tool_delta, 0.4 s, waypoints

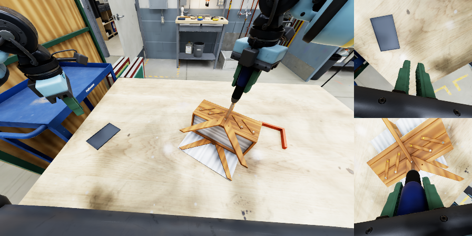R 209 213 336, 1 100 0, 59 0 -81, 34. L -318 264 275, 0 100 0, 60 0 -80, 12. Base. Head 3 48. Camera 546, 0 74 67, 100 0 0

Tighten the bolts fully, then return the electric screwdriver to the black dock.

R500498505500500500490 L500500500 B500500500
